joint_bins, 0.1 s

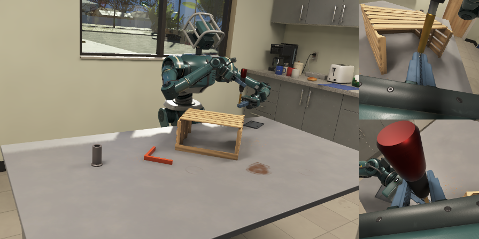R joints 70 32 -51 120 -119 68 27, 478 8 300, 54 68 -49, 78 -62 0, 29. L joints 59 47 -70 104 -45 31 -68, 470 10 172, 14 -97 -18, -99 -14 0, 2. Torso joints 305. Base. Camera 1801 -1319 589, -79 54 -28, 54 84 8

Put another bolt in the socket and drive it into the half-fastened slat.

128 128 128 128 128 128 128 0 128 128 128 128 128 128 128 1 128 128 128 128
